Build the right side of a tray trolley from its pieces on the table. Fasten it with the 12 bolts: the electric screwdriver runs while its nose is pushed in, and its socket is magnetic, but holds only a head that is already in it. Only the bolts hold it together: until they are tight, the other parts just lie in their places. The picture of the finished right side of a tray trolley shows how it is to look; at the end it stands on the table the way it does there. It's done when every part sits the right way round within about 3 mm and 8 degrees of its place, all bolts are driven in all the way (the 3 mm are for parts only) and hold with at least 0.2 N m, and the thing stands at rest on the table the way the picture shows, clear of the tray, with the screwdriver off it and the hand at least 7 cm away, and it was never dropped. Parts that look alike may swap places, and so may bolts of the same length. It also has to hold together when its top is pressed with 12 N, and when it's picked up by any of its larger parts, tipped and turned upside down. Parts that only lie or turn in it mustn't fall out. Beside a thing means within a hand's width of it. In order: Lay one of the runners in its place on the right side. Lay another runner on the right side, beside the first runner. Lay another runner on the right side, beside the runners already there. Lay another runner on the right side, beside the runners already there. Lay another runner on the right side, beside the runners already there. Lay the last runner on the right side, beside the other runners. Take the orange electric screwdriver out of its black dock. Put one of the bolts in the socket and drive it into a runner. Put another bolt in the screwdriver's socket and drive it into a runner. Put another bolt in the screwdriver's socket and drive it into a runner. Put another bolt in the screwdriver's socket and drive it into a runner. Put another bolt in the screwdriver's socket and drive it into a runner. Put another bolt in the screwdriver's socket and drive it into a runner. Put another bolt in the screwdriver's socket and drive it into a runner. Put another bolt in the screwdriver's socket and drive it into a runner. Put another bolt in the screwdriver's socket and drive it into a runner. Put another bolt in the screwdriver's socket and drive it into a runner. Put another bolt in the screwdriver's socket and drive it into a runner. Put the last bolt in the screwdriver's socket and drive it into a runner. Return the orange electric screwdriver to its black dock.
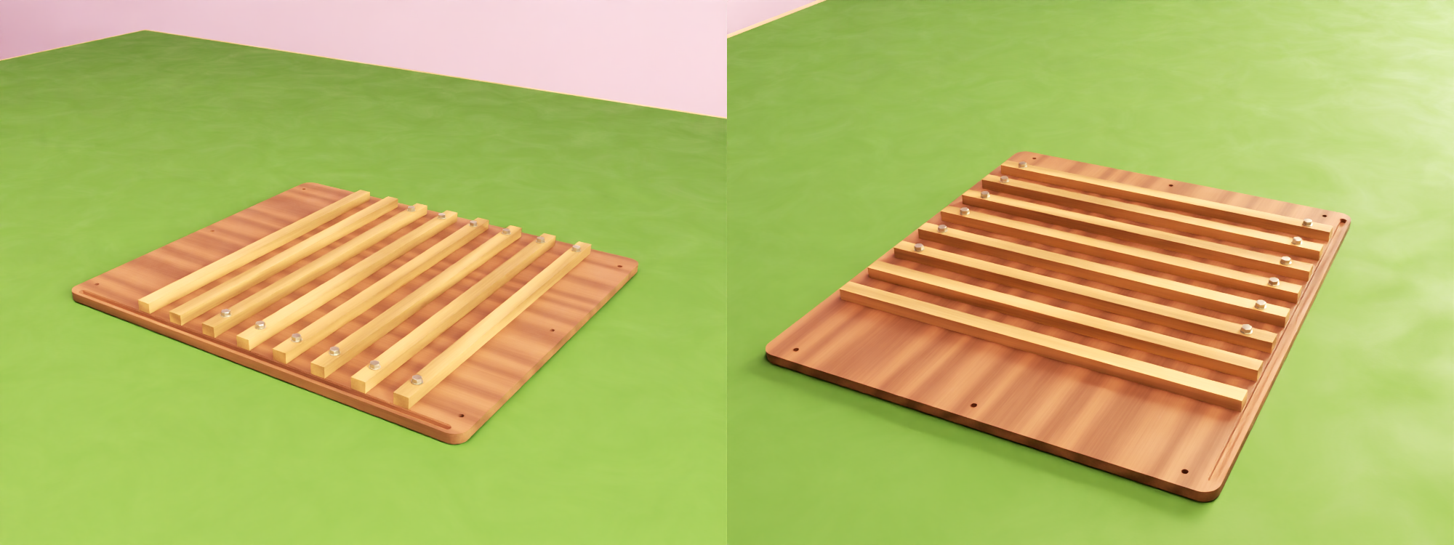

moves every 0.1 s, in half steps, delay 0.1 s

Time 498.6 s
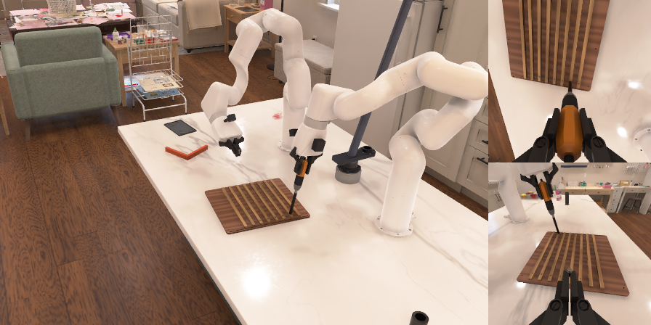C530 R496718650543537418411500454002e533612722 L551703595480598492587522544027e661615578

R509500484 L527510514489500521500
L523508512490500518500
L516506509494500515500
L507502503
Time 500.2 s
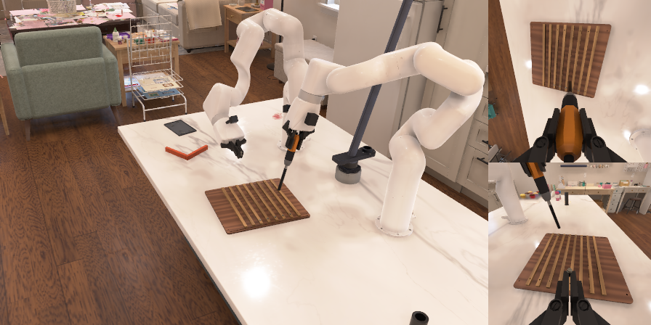C530 R498718648543537417411500454002e534612721 L540685608476596489586526544027e658614580

L427442547508500486500
L431444544508500486500
L429442543508500486500
L428442545508500486500
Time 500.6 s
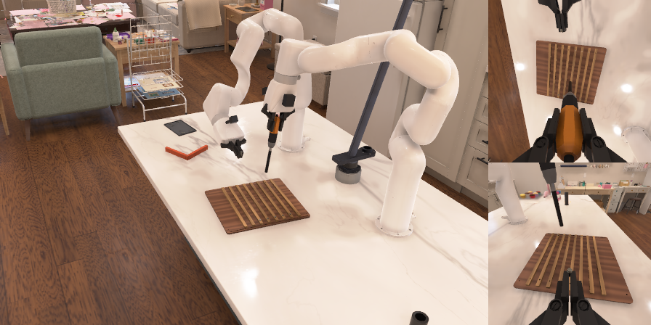C530 R498718648543537417411500454002e534612721 L525673618486599495588514545027e636609583

L427444549507500488500
L429452554507500490500
L437466560504500491500
L446482564502500494500
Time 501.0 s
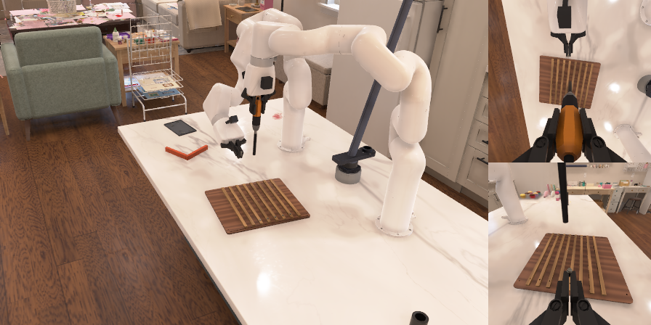C530 R498718648543537417411500454002e534612721 L510663629496600500589504546027e612611585

L453498569
L462508562502502501500
L472512549
L484508528
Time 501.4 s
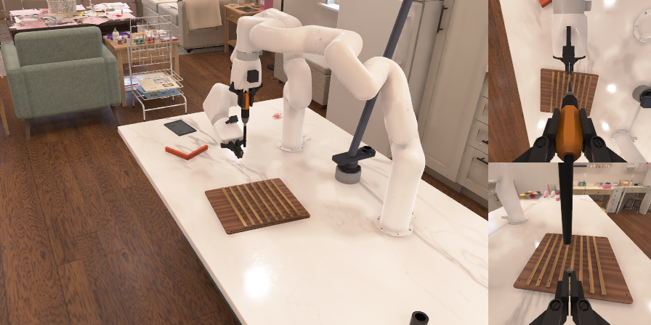C530 R498718647543537418411500454002e534612721 L501664642498600501589501545027e595619591

L492504514
L496500505
L499500502
hold
